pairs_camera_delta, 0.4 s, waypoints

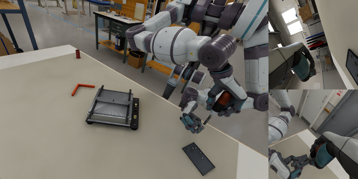R 340 80 525, -14 78 60, 93 32 -19, 22, tips 21 34 153, 33 76 154, 9 77 154. L 319 210 618, 35 72 -60, 84 3 54, 0, tips 24 -50 133, 28 -65 135, 9 -55 81. Base. Camera 652, 15 -78 -60

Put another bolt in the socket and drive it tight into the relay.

R: position x=-1 y=+7 z=+6 rotation rx=-0.1 ry=+0.0 rz=+0.0 grip=-15 thumb thumb_x=+1 thumb_y=+25 thumb_z=-8 index index_x=-2 index_y=-11 index_z=-4 middle middle_x=+0 middle_y=-13 middle_z=-6 | L: position x=+0 y=-1 z=+0 rotation rx=-0.2 ry=+0.3 rz=-0.1 thumb thumb_x=+1 thumb_y=-2 thumb_z=-1 index index_x=+0 index_y=+3 index_z=-1 middle middle_x=+0 middle_y=+0 middle_z=+0 | base forward=+0 left=+0 turn_left=+0.0
